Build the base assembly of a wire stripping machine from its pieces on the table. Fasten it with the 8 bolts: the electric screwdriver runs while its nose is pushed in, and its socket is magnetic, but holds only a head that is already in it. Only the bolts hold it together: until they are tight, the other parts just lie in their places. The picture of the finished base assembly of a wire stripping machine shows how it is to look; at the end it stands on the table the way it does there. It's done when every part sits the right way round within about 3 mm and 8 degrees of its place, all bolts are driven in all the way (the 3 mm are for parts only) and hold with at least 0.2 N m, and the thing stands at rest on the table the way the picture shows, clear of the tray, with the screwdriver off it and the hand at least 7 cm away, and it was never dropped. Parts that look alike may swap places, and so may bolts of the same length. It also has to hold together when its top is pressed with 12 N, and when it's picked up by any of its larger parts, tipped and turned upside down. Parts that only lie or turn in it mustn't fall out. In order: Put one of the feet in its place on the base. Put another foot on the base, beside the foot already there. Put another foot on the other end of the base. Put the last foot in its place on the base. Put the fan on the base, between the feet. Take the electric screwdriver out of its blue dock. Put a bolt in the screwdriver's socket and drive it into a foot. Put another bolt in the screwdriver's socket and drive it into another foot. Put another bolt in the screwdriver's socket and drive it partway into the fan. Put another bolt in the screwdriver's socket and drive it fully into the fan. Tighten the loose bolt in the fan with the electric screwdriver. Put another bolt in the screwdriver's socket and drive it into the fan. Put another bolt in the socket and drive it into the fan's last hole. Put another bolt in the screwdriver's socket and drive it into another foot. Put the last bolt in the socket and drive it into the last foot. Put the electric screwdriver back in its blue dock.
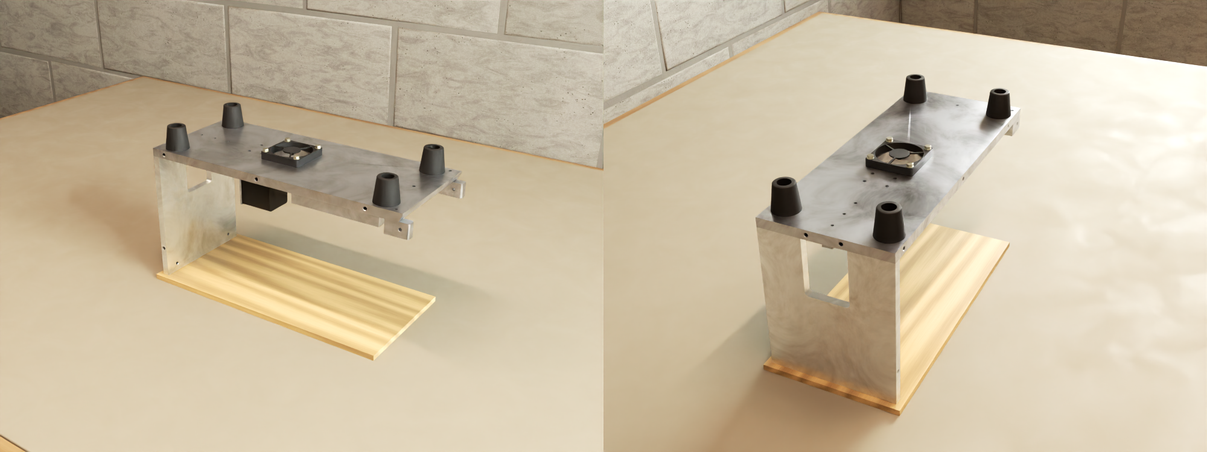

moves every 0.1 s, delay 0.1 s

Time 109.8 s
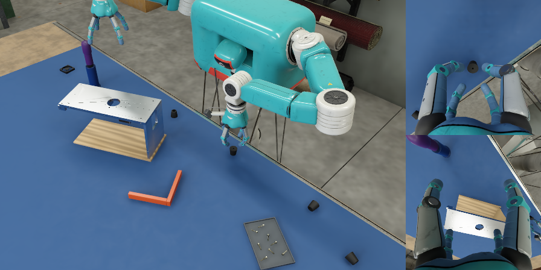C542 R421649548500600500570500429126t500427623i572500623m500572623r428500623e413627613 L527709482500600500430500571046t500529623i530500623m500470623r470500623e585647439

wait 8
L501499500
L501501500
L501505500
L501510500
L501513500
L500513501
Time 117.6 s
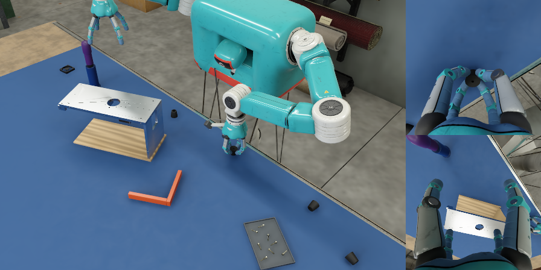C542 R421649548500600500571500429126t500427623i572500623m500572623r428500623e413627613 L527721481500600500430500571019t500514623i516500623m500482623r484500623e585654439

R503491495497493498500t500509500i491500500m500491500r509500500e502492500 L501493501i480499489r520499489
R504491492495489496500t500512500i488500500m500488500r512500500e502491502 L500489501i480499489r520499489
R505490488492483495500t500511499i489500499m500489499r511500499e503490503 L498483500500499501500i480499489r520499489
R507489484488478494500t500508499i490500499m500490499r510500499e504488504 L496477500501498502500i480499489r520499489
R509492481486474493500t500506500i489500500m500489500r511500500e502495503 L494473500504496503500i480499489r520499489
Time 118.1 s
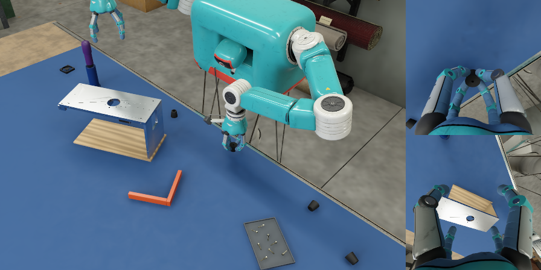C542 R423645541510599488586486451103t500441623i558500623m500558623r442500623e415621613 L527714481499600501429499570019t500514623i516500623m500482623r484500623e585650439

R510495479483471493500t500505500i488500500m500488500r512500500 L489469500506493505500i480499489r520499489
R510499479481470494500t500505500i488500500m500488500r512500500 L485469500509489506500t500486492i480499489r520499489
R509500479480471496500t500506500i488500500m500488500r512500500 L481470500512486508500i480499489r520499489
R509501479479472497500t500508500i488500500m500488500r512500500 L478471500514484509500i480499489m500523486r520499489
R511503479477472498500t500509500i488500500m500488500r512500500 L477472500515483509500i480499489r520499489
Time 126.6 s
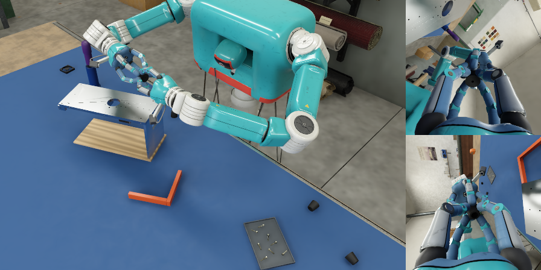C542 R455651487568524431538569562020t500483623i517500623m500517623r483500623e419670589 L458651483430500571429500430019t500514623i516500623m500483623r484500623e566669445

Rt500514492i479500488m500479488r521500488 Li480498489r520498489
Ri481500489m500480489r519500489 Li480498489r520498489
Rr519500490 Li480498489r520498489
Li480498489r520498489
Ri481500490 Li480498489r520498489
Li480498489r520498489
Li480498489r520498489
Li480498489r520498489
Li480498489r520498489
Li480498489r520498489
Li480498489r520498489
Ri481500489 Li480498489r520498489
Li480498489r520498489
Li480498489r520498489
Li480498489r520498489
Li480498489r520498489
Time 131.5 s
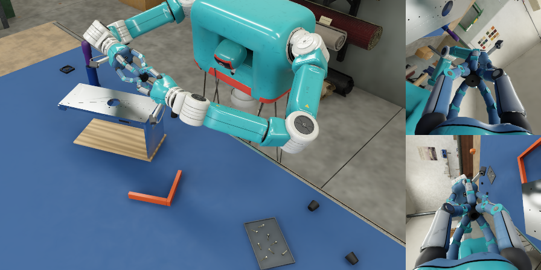C542 R455651487568524431538569562016t500485622i515500622m500515622r485500622e419670589 L458651483430500571429500430024t500517624i518500624m500480624r482500623e566670445

Ri481499489r519499489 Lt500509500i508500500m500493500r492500500
Ri481499489r519499489 Lt500512500i512500500m500489500r488500500
Ri481499489r519499489 Li509500500m500492500r491500500
Ri481499489r519499490
Ri481499489r519499490 Lr498500500
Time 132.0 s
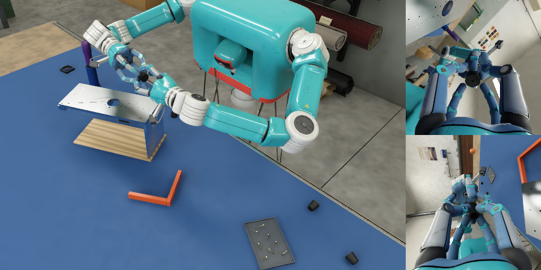C542 R455651487568525431538568562016t500485622i515500622m500515622r485500622e419670589 L458651483430500571429500430045t500529623i529500623m500471623r471500623e566669445

R500499501i481499489r519499490
R499499502i481499489r519499489 L501498500
R496499506t500513493i481499489r519499489 L504498498
R492499509i481499489r519499489 L508498495
R488499512500500502500i481499489r519499489 L513499490
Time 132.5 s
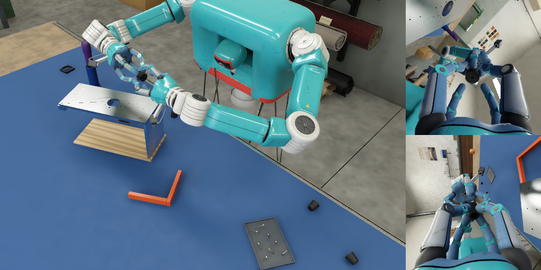C542 R453651489568525431538569562016t500485622i515500622m500515622r485500622e418670591 L460651482430500571429500430046t500530623i530500623m500470623r471500623e567669444

R483498514501500504500i481499489r519499489 L517500485
R480498515502499508500i481499489r519499489 L523502482499501498500t500503500i503500500m500497500r496500500
R476499514502499511500i481499489r519499489 L529503480498500496500
R475499512504499515500i481499489r519499489 L533505479497500493500
R476500509505498518500i481499489r519499489 L536508479496500490500
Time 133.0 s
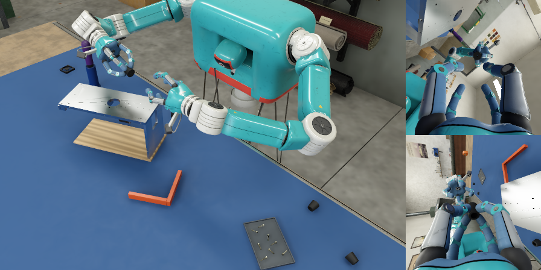C542 R440652497563539433525571566016t500485622i515500622m500515622r485500622e415664596 L473654472430507571429503430052t500532623i532500623m500468623r467500623e580667441

R477500506505498520500i481499489r519499489 L539510479495499487500
R477501505506497521500i481499489r519499489 L541511481495499485500
R476501504507496521500i481499489r519499489 L542512482494499484500
R476502502507496521500i481499489r519499489 L542515482494498483500
R477502501507496521500i481499489r519499489 L542515482493498483500
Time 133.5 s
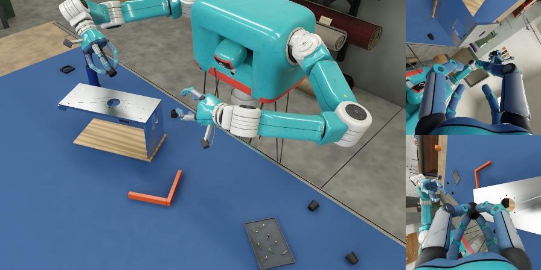C542 R426654499546568443493566574016t500485622i515500622m500515622r485500622e414650593 L495662460433534567434515426052t500533623i532500623m500467623r467500623e600655440

R477502502508495520500i481499489m500482490r519499489 L542514481493497483500
R477503501509494520500i481499489r519499489 L541514482493497483500
R477504500509494520500i481499489r519499489 L540514483493497484500
R478505499509493519500i481499489r519499489 L539515484493496484500
R478506499510493518500i481499489r519499489 L539516484493495484500
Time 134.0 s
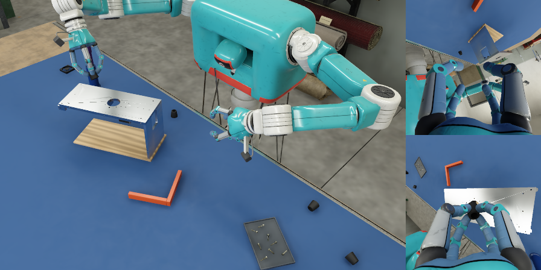C542 R413657500522589461463545581016t500485622i515500622m500515622r485500622e417638585 L518671450444561556446524420052t500533623i532500623m500467623r467500623e615644444

R479507498511493518500i481499489r519499489 L540516483492495484500
R479507497511492518500i481499489r519499489 L540516484492495485500
R479508497511492517500i481499489r519499489 L540515486492495485500
R479509498512492517500i481499489r519499489 L539515487492494485500
R481511499513492516500i481499489r519499489 L538516486492494485500
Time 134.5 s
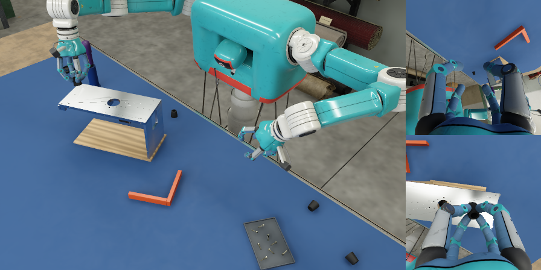C542 R400663499495599484441510580016t500485622i515500622m500515622r485500622e425632573 L540682440460583540462525411052t500533623i532500623m500467623r467500623e626635451

R483512498512493514500i481499489r519499489 L538517485491494485500
R485513498510494512500i481499489r519499489 L539518485490493486500
R488512500508495509500i481499489r519499489 L539519487490493487500
R492510500506497506500i481499489r519499489 L538520487490493487500
R496508500503498504500i481499489r519499489 L537523487490493486500
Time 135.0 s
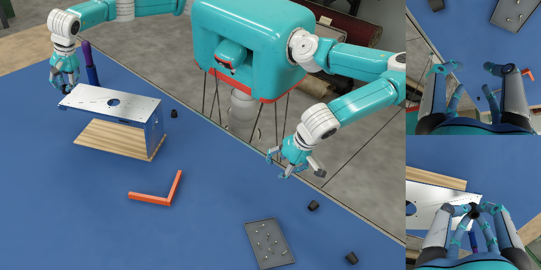C542 R391671499477597501433484573016t500485622i515500622m500515622r485500622e432632564 L561693431480596519480515403052t500533623i532500623m500467623r467500623e633628457

R498505500501499502500i481499489r519499489 L535524486490493487500
Ri481499489r519499489 L533525487491493489500
Ri481499489r519499489 L529523488492494492500
Ri481499489r519499489 L524520491494496493500
Ri481499489r519499489 L516515495496498495500
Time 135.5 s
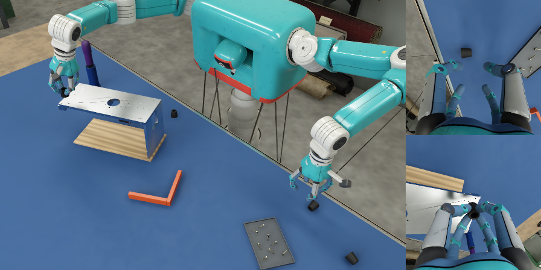C542 R391672499476597501433482572016t500485622i515500622m500515622r485500622e432633564 L578707423498600502493502400052t500533623i532500623m500467623r467500623e636627460

Ri481499489r519499489 L510511497498499497500
Ri481499489r519499489 L505507498499499499500
Ri481499489r519499489 L502502500
Ri481499489r519499488
Ri481499489r519499488
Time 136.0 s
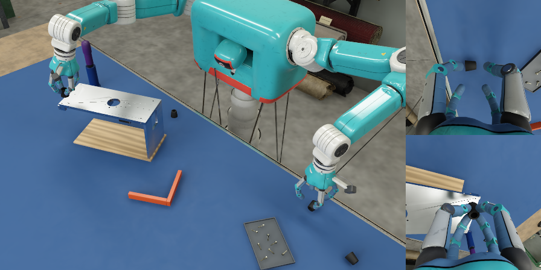C542 R391672499476597501433482572016t500485622i515500622m500515622r485500622e432633564 L581711422500600500495500400052t500533623i532500623m500467623r467500623e636628460

Ri481499489r519499489
Ri481499489r519499489
Ri481499489r519499489
Ri481499489r519499489
Ri481499489r519499489
Ri481499489r519499489
Ri481499489r519499489
Ri481499489r519499489
Ri481499489r519499489
Ri481499489r519499489
Ri481499489r519499489
Ri481499489r519499489
Ri481499489r519499489
Ri481499489r519499489
Ri481498489r519498489
Ri481498489r519498489
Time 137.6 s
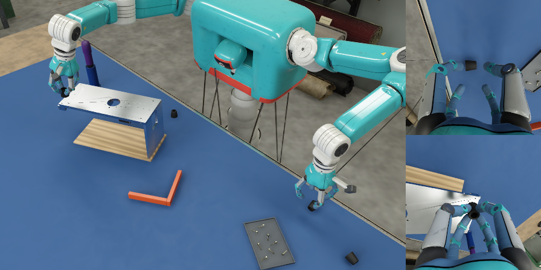C542 R391672499476597501433482572016t500485622i515500622m500515622r486500622e432633564 L581711422500600501495501400052t500533623i532500623m500467623r467500623e636628460

Ri481498489r519498489
Ri481498489r519498489
Ri481498489r519498489
Ri481498489r519498489
Ri481498489r519498489
Ri481498489r519498489
Ri481498489r519498489
Ri481498489r519498489
Ri481498489r519498489
Ri481498489r519498489
Ri481498489r519498489
Ri481498489r519498489
Ri481498489r519498489
Ri481498489r519498489
R501501501i481498489r519498489
R501504501i481498489r519498489
R501506501i481498489r519498489
R502508502i481498489r519498489
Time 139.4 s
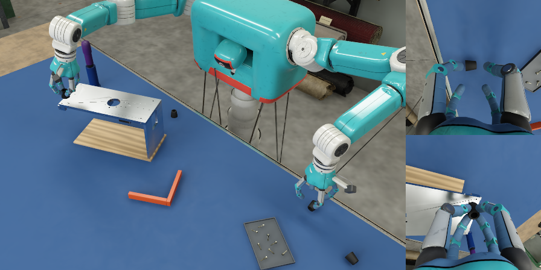C542 R391675499476597501433482572016t500485622i515500622m500515622r486500622e431634565 L581711422500600501495501400052t500533623i532500623m500467623r467500623e636628460

R502509502i481498489r519498489
R500508501i481498489r519498489
R500506500i481498489r519498489
R501504500i481498489r519498489
R501501501i481498489r519498489
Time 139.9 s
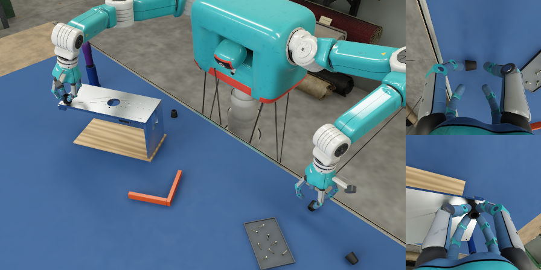C542 R391679499476597501433482572016t500485622i515500622m500515622r486500622e429637566 L581711422500600501495501400052t500533623i532500623m500467623r467500623e636628460

R501500501t500508496i487499494m500488495r513499494
Rt500502499i497500499m500497499r503500499
Rt500499500i501500500m500501500r499500500 L500498500
Rt500497500i502500500m500502500r498500500
Rt500496500i503500499m500503499r497500499
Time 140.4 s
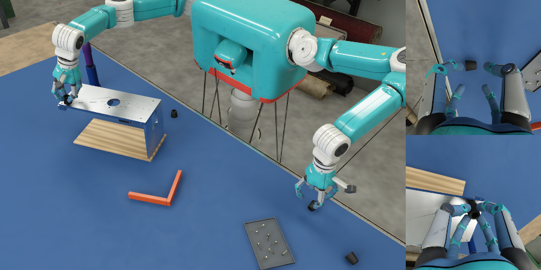C542 R391680499476597501433482572020t500484622i517500623m500517623r484500622e429637566 L581711422500600501495501400052t500533623i532500623m500467623r467500623e636628460

Rt500494500i505500499m500505499r494500500
Rt500489501i513500500m500512500r487500501
Rt500490501i511500501
Ri507500501
hold
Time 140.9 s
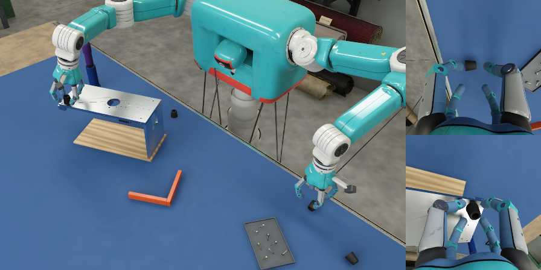C542 R391680499476597501433482572044t500472623i529500623m500529623r472500623e429637566 L581711422500600501495501400052t500533623i532500623m500467623r467500623e636628460

Rm500501500
Ri501500500
hold
hold
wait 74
R501496500
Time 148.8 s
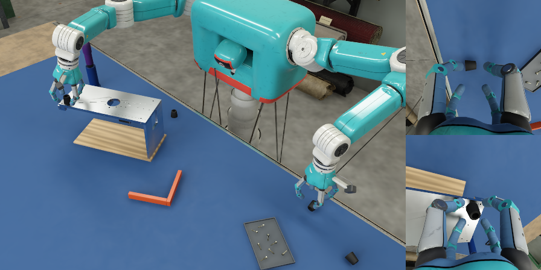C542 R391680499476597501433482572045t500471623i530500623m500530623r471500623e429637566 L581711422500600501495501400052t500533623i532500623m500467623r467500623e636628460

R501493500
R501490501
R501487502
R503483503500499500500
R507481504500498500500
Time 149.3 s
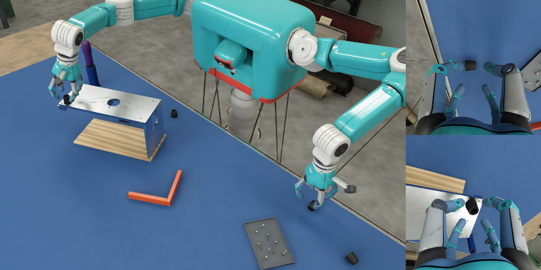C542 R392675499476597501433482572045t500471623i530500623m500530623r471500623e429635566 L581711422500600501495501400052t500533623i532500623m500467623r467500623e636628460

R514482507501495500500
R521484510501492499500
R529489513501488498500
R536494517502485497500
R540497519502482497500
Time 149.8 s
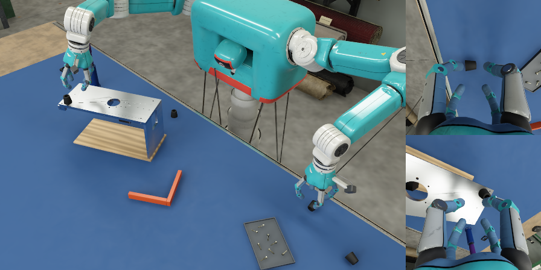C542 R405669505478597499420482557045t500471623i530500623m500530623r470500623e423632576 L581711422500600501495501400052t500533623i532500623m500467623r467500623e636628460

R543500519501481497500e488498523
R544504519501481497500
R544505519502480497500
R543506518501480498500
R543508518501480498500
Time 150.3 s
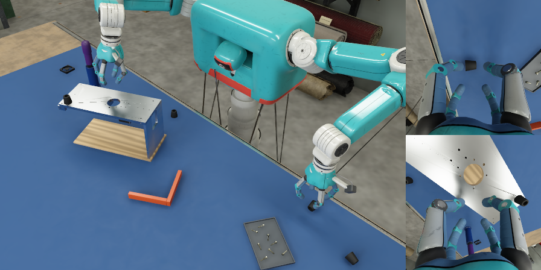C542 R429672515483598493404485524045t500471623i530500623m500530623r470500623e418633587 L581711422500600501495501400052t500533623i532500623m500467623r467500623e636628460

R543510518501480498500
R542512517501481498500
R540515517500481498500
R538518517500480498500
R537520517500480499500
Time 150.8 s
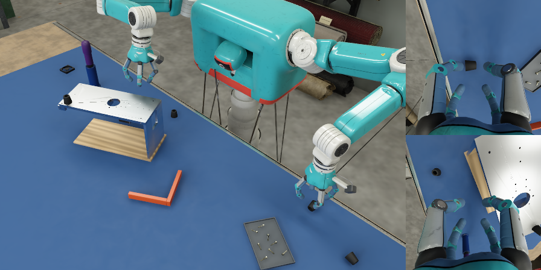C542 R452680524489599489402488486045t500471623i530500623m500530623r470500623e416638589 L581711422500600501495501400052t500533623i532500623m500467623r467500623e636628460

R537523517500480499500
R533527515499481499500
R528531513499482499500
R524534511499484499500
R520534509499487500500
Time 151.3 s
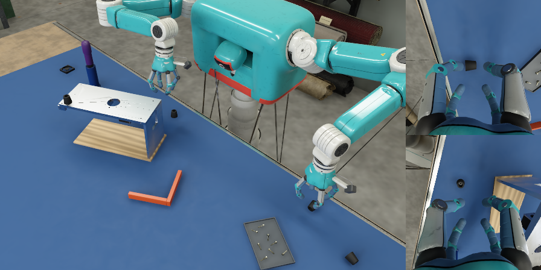C542 R469697531495599484413488453045t500471623i530500623m500530623r470500623e416648586 L581711422500600501495501400052t500533623i532500623m500467623r467500623e636628460

R514531506499491500500
R509526504500494500500
R505519503
R503512502
R502505501
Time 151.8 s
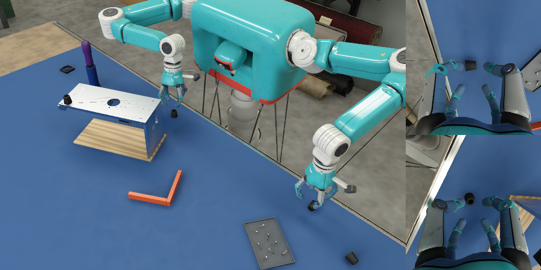C542 R474710533496599484418488444045t500471623i530500623m500530623r470500623e417657585 L581711422500600501495501400052t500533623i532500623m500467623r467500623e636628460

hold
hold
hold
hold
hold
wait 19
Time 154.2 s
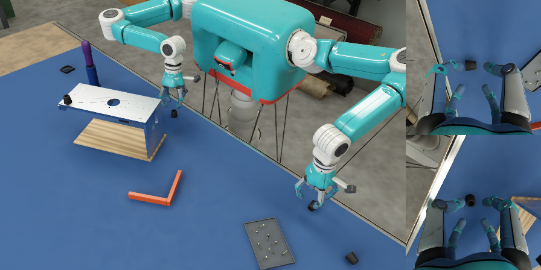C542 R474711533496599484418488444045t500471623i530500623m500530623r470500623e417658585 L581711422500600500495501400052t500533623i532500623m500467623r467500623e636628460

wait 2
R501500501
R501502500
R502506500
R502510499
R501512499
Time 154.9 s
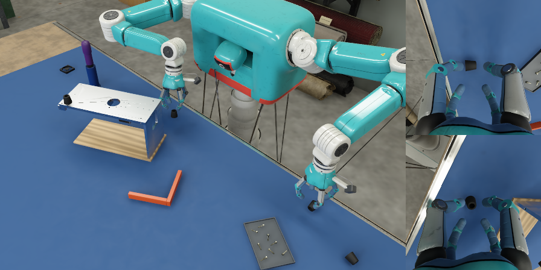C542 R474714533497599484418488444045t500471623i530500623m500530623r470500623e418660585 L581711422500600500495501400052t500533623i532500623m500467623r467500623e636628460

R501513500
R501512501
R500510501
R500507501
R500504501
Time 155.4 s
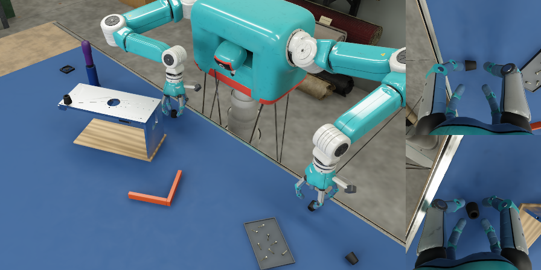C542 R474721533496599484418488444045t500471623i530500623m500530623r470500623e418664585 L581711422500600500495501400052t500533623i532500623m500467623r467500623e636628460

hold
R501499500
Rt500505500i495500500m500495500r505500500
Rt500512500i488500500m500488500r512500500
Rt500512500i488500500m500488500r512500500
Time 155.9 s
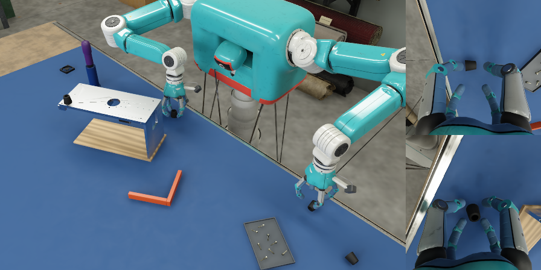C542 R475722533497599484418488444036t500476623i526500623m500525623r475500624e418665585 L581711422500600500495501400052t500533623i532500623m500467623r467500623e636628460

Rt500512500i488500500m500488500r513500500
Rt500502499i496500498m500496498r504500498
Rt500506497i490500495m500490495r510500495
Rt500511493i485500491m500483490r517500490
Rt500514492i482500490m500480489r520500489
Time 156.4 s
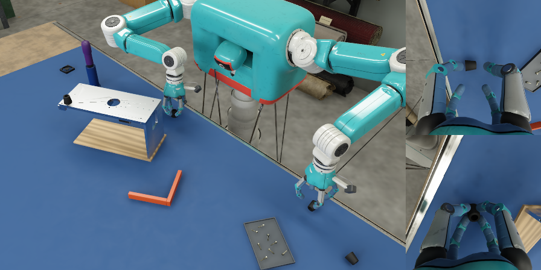C542 R475722533497599484418488444018t500485622i516500622m500516622r484500622e418665585 L581711422500600501495501400052t500533623i532500623m500467623r467500623e636628460

Rt500513493i483500491m500481490
hold
hold
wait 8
Ri484500492
hold
